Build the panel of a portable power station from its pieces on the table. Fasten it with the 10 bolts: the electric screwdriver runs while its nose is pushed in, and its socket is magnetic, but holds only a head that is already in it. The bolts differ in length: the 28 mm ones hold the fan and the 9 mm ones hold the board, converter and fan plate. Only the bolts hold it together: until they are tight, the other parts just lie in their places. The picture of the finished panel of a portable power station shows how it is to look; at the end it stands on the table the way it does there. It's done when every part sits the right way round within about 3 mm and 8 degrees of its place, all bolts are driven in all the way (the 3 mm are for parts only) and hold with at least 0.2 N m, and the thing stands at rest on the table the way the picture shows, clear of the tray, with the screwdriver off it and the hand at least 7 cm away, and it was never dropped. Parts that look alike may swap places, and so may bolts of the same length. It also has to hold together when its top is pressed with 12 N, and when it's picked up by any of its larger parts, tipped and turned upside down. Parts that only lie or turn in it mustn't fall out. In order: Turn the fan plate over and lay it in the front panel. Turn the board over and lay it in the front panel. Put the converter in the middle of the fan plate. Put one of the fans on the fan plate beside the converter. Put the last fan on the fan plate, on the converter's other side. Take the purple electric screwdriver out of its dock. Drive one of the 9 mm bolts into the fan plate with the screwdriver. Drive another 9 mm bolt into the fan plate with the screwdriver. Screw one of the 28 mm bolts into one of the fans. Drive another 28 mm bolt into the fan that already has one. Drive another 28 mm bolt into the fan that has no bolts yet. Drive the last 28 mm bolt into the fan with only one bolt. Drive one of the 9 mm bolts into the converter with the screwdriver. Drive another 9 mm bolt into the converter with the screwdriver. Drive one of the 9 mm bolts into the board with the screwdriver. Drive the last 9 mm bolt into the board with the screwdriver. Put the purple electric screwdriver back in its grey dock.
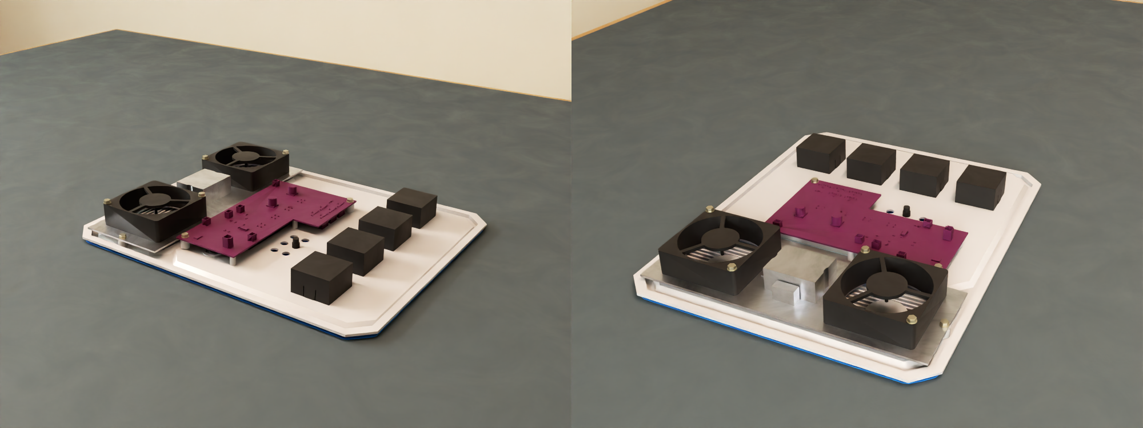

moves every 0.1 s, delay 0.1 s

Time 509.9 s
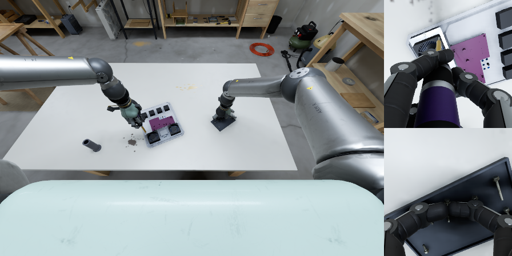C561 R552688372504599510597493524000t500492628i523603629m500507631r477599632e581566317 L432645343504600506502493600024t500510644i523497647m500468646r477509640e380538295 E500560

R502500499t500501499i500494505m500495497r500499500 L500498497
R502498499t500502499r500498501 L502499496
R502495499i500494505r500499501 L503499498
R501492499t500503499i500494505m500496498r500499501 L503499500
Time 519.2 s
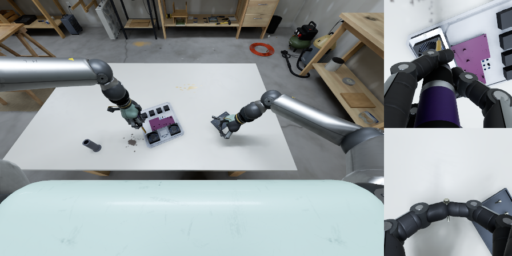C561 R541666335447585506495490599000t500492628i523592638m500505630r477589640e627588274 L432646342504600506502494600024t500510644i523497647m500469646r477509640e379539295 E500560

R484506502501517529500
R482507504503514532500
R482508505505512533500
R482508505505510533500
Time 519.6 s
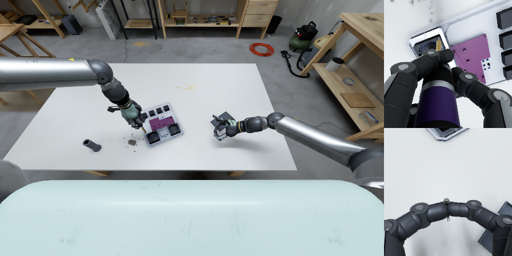C561 R532668337419554523524494597000t500492628i523592638m500505630r477589640e628597262 L432646343504600506502493600024t500510644i523497647m500469646r477509640e379539295 E500560

R481508506504508531500
R479508508505505528500
R480507507505503522500
R485504505504502514500
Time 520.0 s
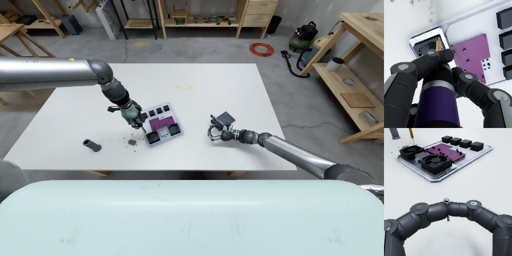C561 R524671341407514534534500594000t500492628i523592638m500505630r477589640e616612259 L432646343504600506502493600024t500510644i523497647m500469646r477509640e379539296 E500560

R490502502503501508500r500499500
Ri500501500m500496499r500497501 L501498498
Rt500505496i500499500m500495498r500496502
Rt500506496i500498501m500494498r500494503
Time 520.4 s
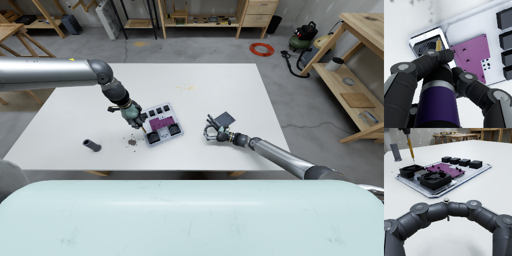C561 R521672342406503535535501594000t500492628i523592638m500505630r477586641e612616259 L432646342504600506502494600024t500510644i523497647m500469646r477509640e380539295 E500560

Ri500495503
Ri500493504r500495503
Ri500493504r500496502 L500500499
Ri500494503 L500503499
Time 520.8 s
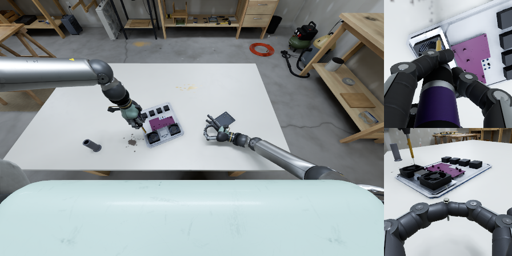C561 R521672342407503535535501594000t500492629i523586641m500505631r477581644e612616259 L432646343504600506502494600024t500510644i523497647m500469646r477509640e380539295 E500560

Ri500494503r500498501 L500507499500499500500
L501511499
Ri500496502 L501511499e501512502
Ri500497501e500499503 L500508499
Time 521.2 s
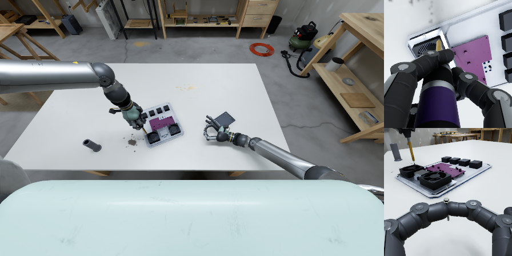C561 R521671342406503535535501594000t500492629i523580644m500505631r477578645e612616259 L432650343504600506501494600024t500510644i523497647m500469646r477509640e380542296 E500560

R500499499 L500505499e499510500
Re497498503 L500505498
hold
Lt500477487i500512493m500522496r500499501
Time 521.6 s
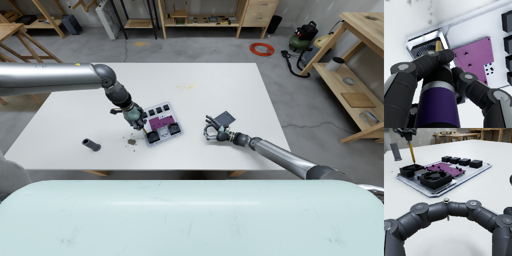C561 R520671343406503535535501594000t500492629i523577645m500505631r477578645e612615260 L432651343504600506501494600024t500510644i523498647m500469646r477510640e380543297 E500560

hold
L499502498i500510494
Li500504498m500523495r500501499
Li500502499m500524495r500502499
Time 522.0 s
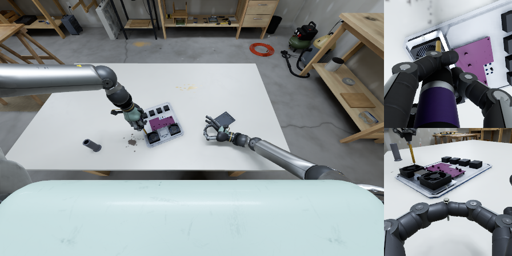C561 R520672343406503535535501594000t500492629i523577645m500505631r477578645e612615260 L432652343504600507501493600024t500510644i523503643m500468647r477509641e380543297 E500560

L499503498
hold
hold
Lr500502499
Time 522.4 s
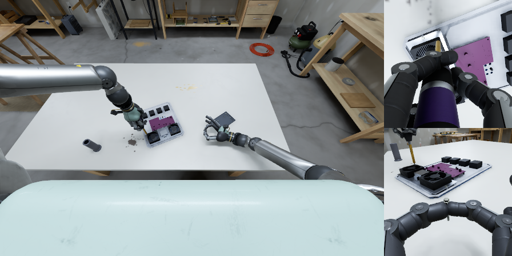C561 R520672343406503535535501594000t500492629i523577645m500505631r477578645e612615260 L432652343504600507501493600024t500509644i523502644m500468647r477509640e380543297 E500560

L500503498i500502500
hold
L499503497
L499503497
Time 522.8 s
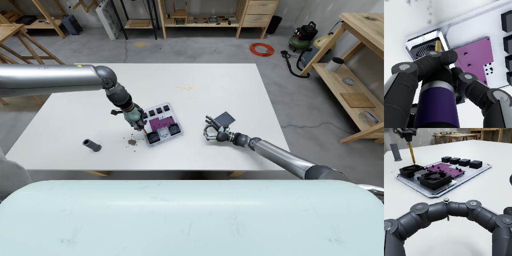C561 R520672343406503535535501594000t500492629i523577645m500505631r477578645e612615260 L432652343504600507501493600024t500509644i523501645m500468647r477509640e380543297 E500560

Lr500502498
hold
Li500502499
L499503497
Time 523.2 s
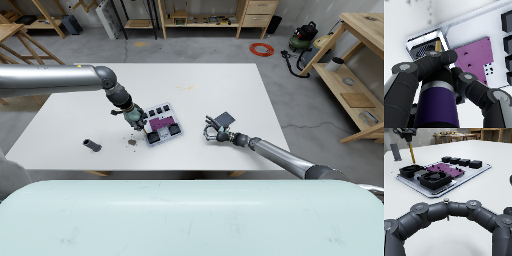C561 R520672343406503535535501594000t500492629i523577645m500505631r477578645e612615260 L432652343504600507501493600024t500509644i523501645m500468647r477509640e380543297 E500560

hold
Rm500495498 Lt500478487
L500503498i500501500
hold
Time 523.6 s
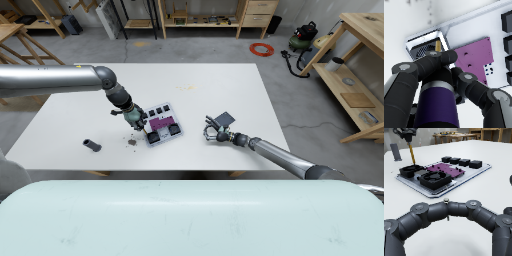C561 R520672343406503535535501594000t500492629i523577645m500505631r477578645e612615260 L432652343504600507501493600024t500509644i523501645m500468647r477510639e380544297 E500560

hold
L499503497m500525494
hold
hold
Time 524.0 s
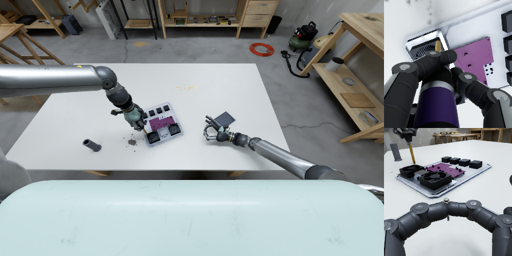C561 R520672343406503535535501594000t500492629i523577645m500505631r477578645e612615260 L432652343504600507501493600024t500509644i523501645m500468647r477509639e380544297 E500560

L500503498
hold
hold
L499503497i500501500
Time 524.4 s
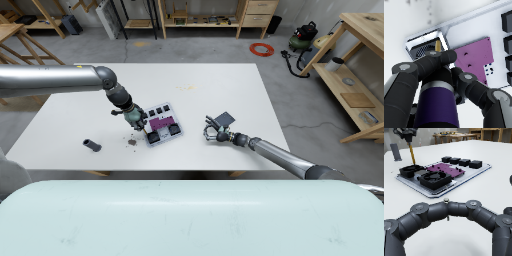C561 R520672343406503535535501594000t500492629i523577645m500505631r477578645e612615260 L432652343504600507501493600024t500509644i523501645m500468647r477509639e380544297 E500560

hold
hold
hold
hold
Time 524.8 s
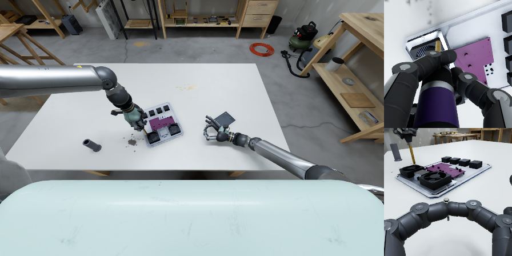C561 R520672343406503535535501594000t500492629i523577645m500505631r477578645e612615260 L432653343504600507501493600024t500509644i523500646m500468647r477509639e380544297 E500560

hold
L499504497i500501500
hold
Rt500506495 L499503498
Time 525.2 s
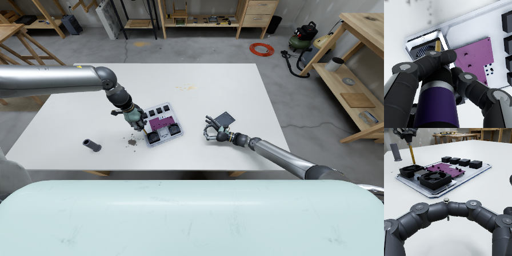C561 R520671343406503535535501594000t500492629i523577645m500505631r477578645e612615260 L432653343504600507501493600024t500509644i523500646m500468647r477509639e380544297 E500560

hold
hold
L499503497
hold
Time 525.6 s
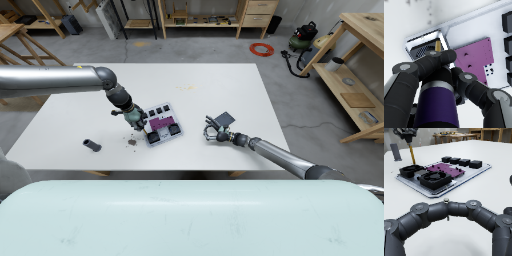C561 R520672343406503535535501594000t500492629i523577645m500505631r477578645e612615260 L432653343504600507501493600024t500509644i523500646m500468647r477509639e380544297 E500560

hold
Li500500499
L500504498r500501500
hold
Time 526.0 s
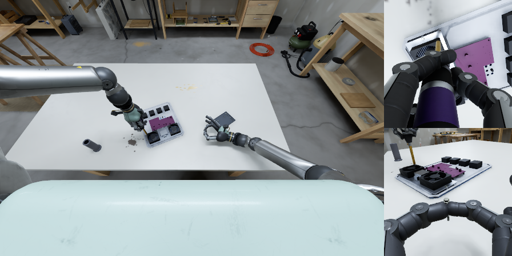C561 R520671343406503535535501594000t500492629i523577645m500505631r477578645e612615260 L432653343504600507501493600024t500509644i523500645m500468647r477509639e380544297 E500560

Li500500501m500525493
Li500499501r500502499
hold
hold
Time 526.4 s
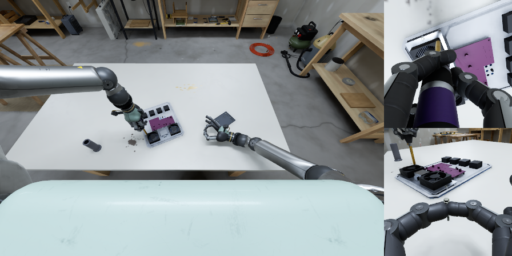C561 R520672343406503535535501594000t500492629i523577645m500505631r477578645e612615260 L432653343504600507501493600024t500509644i523500646m500468646r477509640e380544297 E500560

hold
hold
hold
hold
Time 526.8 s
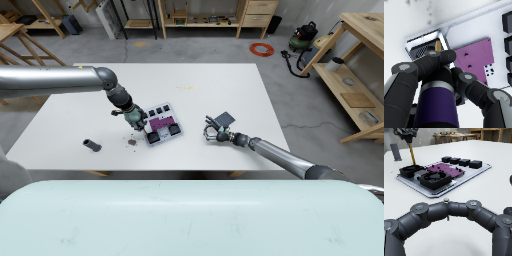C561 R520671343406503535535501594000t500492629i523577645m500505631r477578645e612615260 L432653343504600507501493600024t500509644i523500646m500468646r477509640e380544297 E500560

hold
Li500502499m500526493
Li500501500
hold
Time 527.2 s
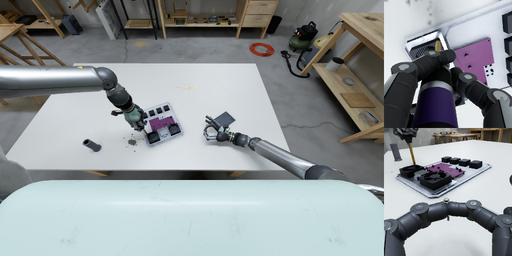C561 R520671343406503535535501594000t500492629i523577645m500505631r477578645e612615260 L432653343504600507501493600024t500509644i523499646m500467646r477510640e380544297 E500560

hold
L499501497
L499499497
L500497498
L500496498
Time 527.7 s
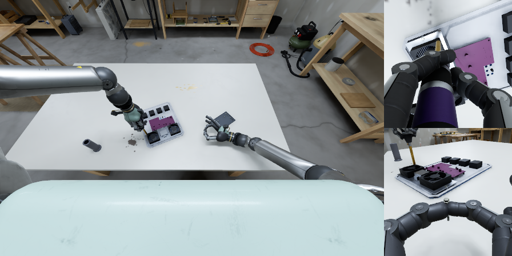C561 R520672343406503535535501594000t500492629i523577645m500505631r477578645e612615260 L432653343504600507501493600024t500509644i523499646m500467646r477510640e380544297 E500560

L500495498
L500492498r500502499
L500489498
L500489498
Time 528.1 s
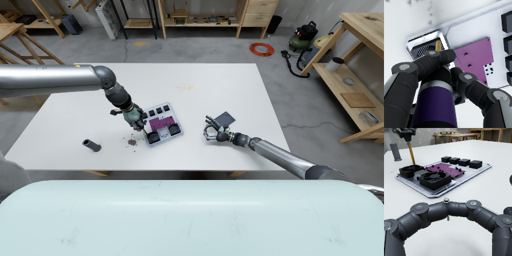C561 R521671342406503535535501594000t500492629i523577645m500505631r477578645e612615260 L432651342504600507501493600024t500509644i523499646m500467647r477510640e379543295 E500560

L502487499t500479488
L504482500
L517481500i500500499
L532484499500499500500i500500499
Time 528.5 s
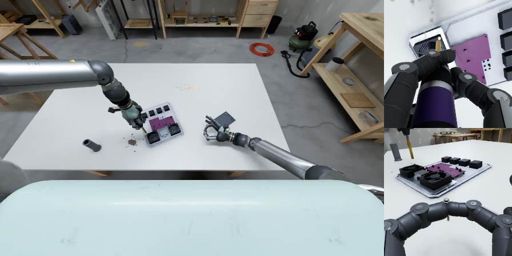C561 R521672342407503535535501594000t500492629i523577645m500505631r477578645e612615260 L433644343504600507501493600024t500509644i523499646m500467647r477510640e380540296 E500560

L544487499i500499500
L551489501500499500500
L553492501500499500500
L553494502500499500500i500500501
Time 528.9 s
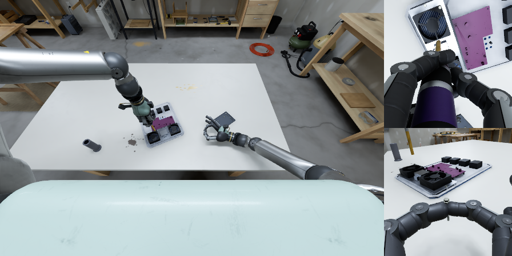C561 R520672342407503535535501594000t500492629i523577645m500505631r477578645e612615260 L453640343504600507500493600024t500509644i523499646m500467647r477510640e393538307 E500560

L552494501500498500500e543497525
L552495500
L553494499500499499500
L552492499500499499500
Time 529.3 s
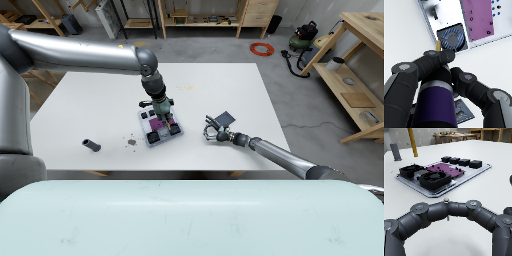C561 R520671342407503535535501594000t500492629i523577645m500505631r477578645e612615259 L476637343503600507497493600024t500509644i523499647m500467647r477510640e412537316 E500560

L550493499
L550493500500499500500e548498512
L550493501500498500500
L550492501501498499500
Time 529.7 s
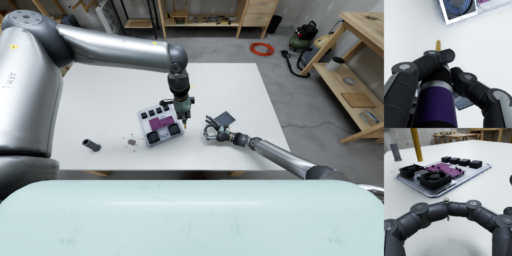C561 R520672342406503535535501594000t500492629i523577645m500505631r477578645e611615260 L498636343503600507496494600024t500509644i523499647m500467647r477510640e432537321 E500560

L544494500e543499502
L538494501500499500500e542490498
L528495501
L518495501
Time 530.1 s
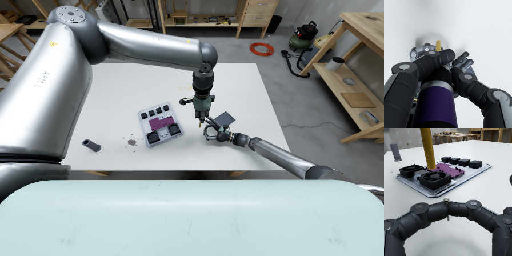C561 R520671342406503535535501594000t500492629i523577645m500505631r477578645e612615259 L517633344503600507494493600024t500509644i523499647m500467647r477510640e449534321 E500560

L507497500
L501498499
Lm500527492
Lt500480488
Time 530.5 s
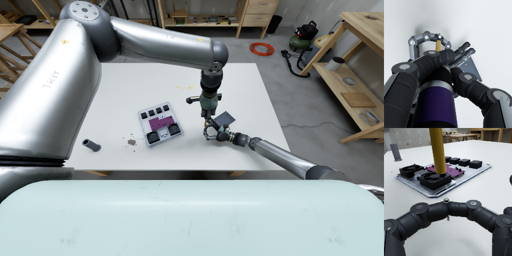C561 R520671342406503535535501594000t500492629i523577645m500505631r477578645e612615259 L521632344503600507493493600024t500509644i523499647m500467647r477510640e451535321 E500560

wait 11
Lt500480489
hold
hold
hold
hold
hold
hold
hold
L499501500500501500500e502499500
L498505500500502500500
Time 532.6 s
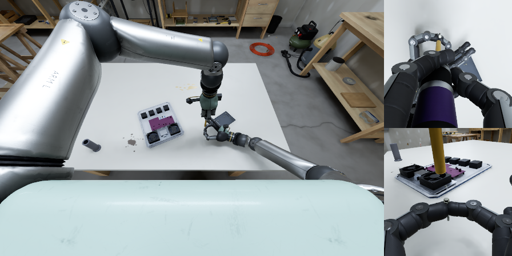C561 R520671342406503535535501594000t500492629i523577645m500505631r477578645e611615260 L521633344504600507494493600024t500509644i523499647m500467647r477510640e452534321 E500560

L498510501500505500500
L499515501500508500500
L499514501500507500500
L499510500
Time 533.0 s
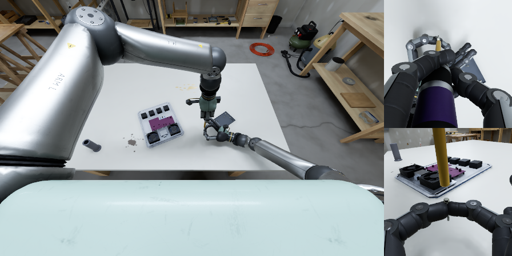C561 R520672342406503535535501594000t500492629i523577645m500505631r477578645e611615260 L521639345504600506502494600024t500509644i523499647m500467647r477510640e453538321 E500560

L499504500
L499501499
hold
L498499498
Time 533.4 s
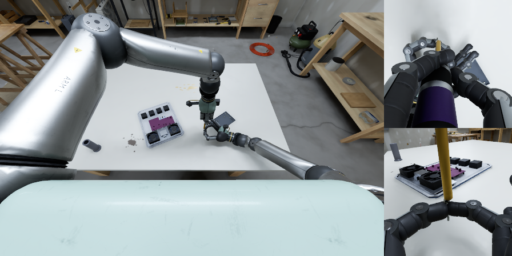C561 R520672342407503535535501594000t500492629i523577645m500505631r477578645e611615260 L521641346504600506504493600024t500509644i523499647m500467647r477510640e453539321 E500560

hold
L500500499
L499500499500498499500
L497500499500494500500
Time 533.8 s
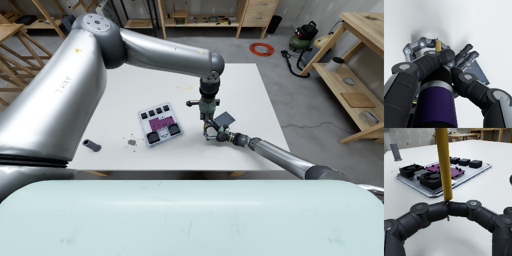C561 R520672342407503535535501594000t500492629i523577645m500505631r477578645e611615260 L520641346504600506502493600024t500509644i523499647m500467647r477510640e452539321 E500560

L497499499500492500500
L499499498500493500500
L500500498500499500500
L500500500500508500500
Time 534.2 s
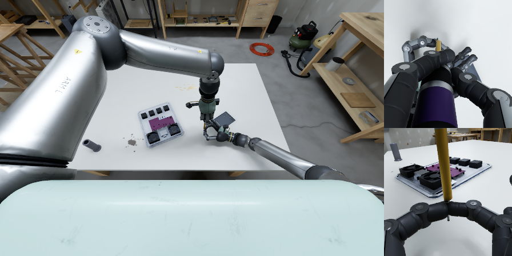C561 R520672342406503535535501594000t500492629i523577645m500505631r477578645e611615260 L520641345504600507495494600024t500509644i523499647m500467647r477510640e452540321 E500560

L500500500500514500500
L500500498500516500500t500481490
L500499497
L499500498500498500500
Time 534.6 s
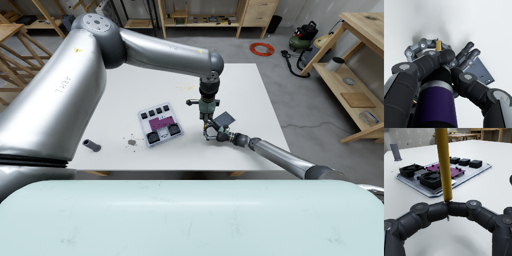C561 R520672342406503535535501594000t500492629i523577645m500505631r477578645e611615260 L521641345505600505513494599024t500509644i523499647m500467647r477510640e453539321 E500560

L499500499500494500500
L499500499500496500500
hold
L499498498
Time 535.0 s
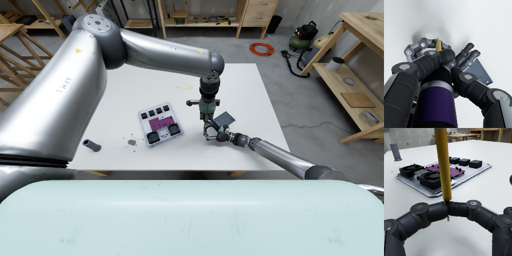C561 R520672342406503535535501594000t500492629i523577645m500505631r477578645e611615260 L521642345504600505507494600024t500509644i523499647m500467647r477510640e453539321 E500560

hold
hold
hold
hold
hold
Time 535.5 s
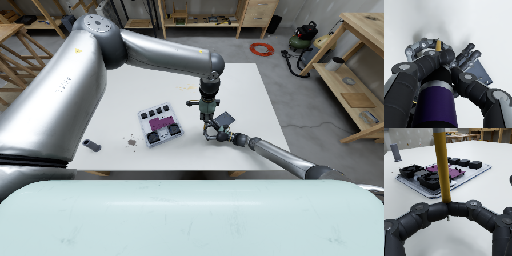C561 R520671342406503535535501594000t500492629i523577645m500505631r477578645e611615260 L521642345504600506507494600024t500509644i523498647m500467647r477510640e453539321 E500560

hold
hold
hold
Lm500527491
hold
hold
hold
hold
Lr500501499
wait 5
Rt500505496m500496499
Rt500502499m500499500
Rt500499500m500501500
hold
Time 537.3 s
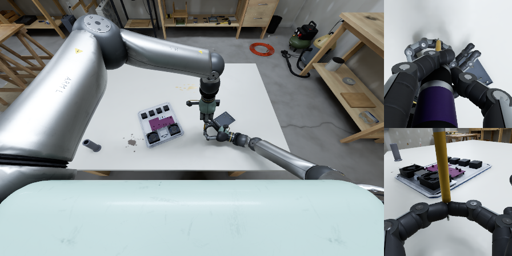C561 R520672342407503535535501594000t500492629i523577645m500506631r477578645e611615260 L521642345504600506507494600024t500509644i523498647m500467646r477510639e453539321 E500560

Rt500498500
Rm500501500 L498498499
Rt500496500m500503500 Lr500501500
Rt500494500i500508496m500507500r500508496
Rt500496500i500514492r500515491
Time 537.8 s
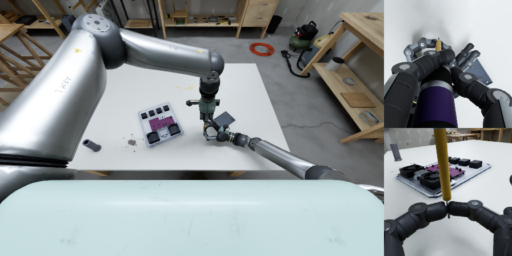C561 R520672342406503535535501594001t500489629i523578645m500508631r477578645e611615260 L520641345504600506507494600024t500509644i523498647m500467646r477509640e453539321 E500560

Ri500514492r500518489 Li500501499
Rt500499500i500513492r500515490
Ri500510493r500509493
Ri500508494r500506495
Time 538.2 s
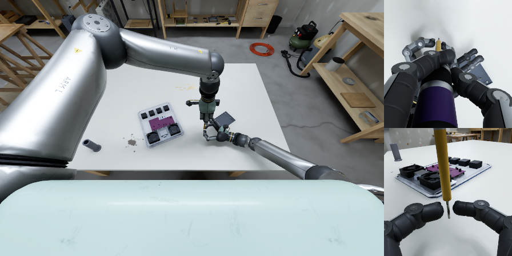C561 R520672342406503535535501594009t500486629i523594636m500513631r477597633e611615260 L520641345504600506507494600024t500509644i523499646m500467646r477509640e453539321 E500560

Ri500507495 Li500500501r500502499
Rr500503498
L496495500
R500499499500500499500m500499499 L490492501i500501499
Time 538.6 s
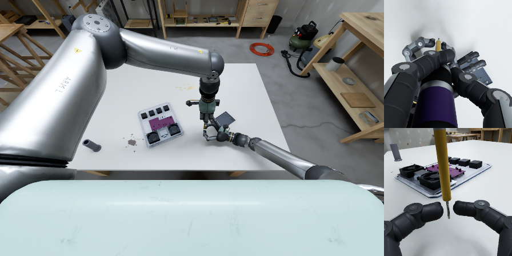C561 R520672342406503535535501594010t500486629i523602629m500513631r477603629e611615260 L520641345504600506507494600024t500509644i523498647m500467646r477510640e452539321 E500560

R503498498499500496500 L480491499e483491500
R508496496498500492500 L471493496
R514493494496499486500 L461495494500499499500
R519491492495498479500 L454497491
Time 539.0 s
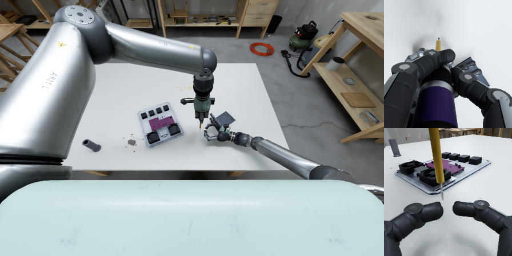C561 R523671341407512535535500594009t500486629i523602629m500513630r477603629e618610258 L511638345504600506507494600024t500509644i523499646m500467646r477510640e440535321 E500560

R521490491496496472500 L449499489500499500500
R519490491497493468500 L449500489
R518490492497490467500 L450500490499498500500e458496490
R518491493497487468500 L452501491
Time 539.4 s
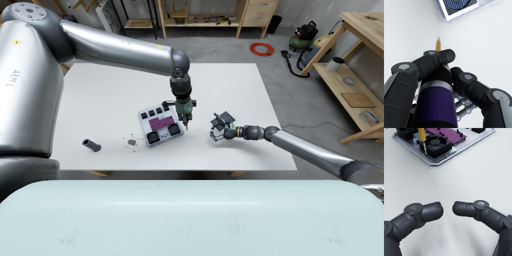C561 R532668338419552527527493596009t500486629i523602629m500513630r477603629e629594262 L489639342505600506505494600024t500509644i523499646m500467646r477510640e419534319 E500560

R518492495498484469500 L451500491500499501500
R516494497499481470500 L450499491500499501500
R514495500502477473500e483485542 L451499491500499500500
R512496502504473477500 L452500491500499500500i500500501
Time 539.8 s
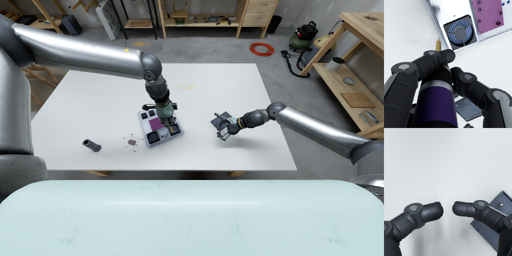C561 R541666335445583509498488599009t500486629i523602629m500512630r477603629e626586277 L468639338504600506503494600024t500509644i523499646m500467646r477510640e400534311 E500560

R510497505507470483500 L458500491e468499479
R507499507508468488500 L467501492499499500500t500482490
R506501509510467491500 L481503495i500501499
R505502510512466494500 L492505497
